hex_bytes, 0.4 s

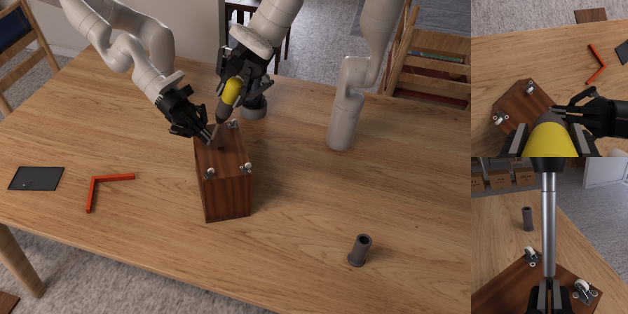R -77 708 774, 70 44 -56, -62 0 -78, 2. L -6 528 716, -43 90 -5, -79 -35 51, 37. Camera 967, 0 71 70, 100 -1 0

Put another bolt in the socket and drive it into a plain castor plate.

8178007FE800800800FFF800800800800800800B3B
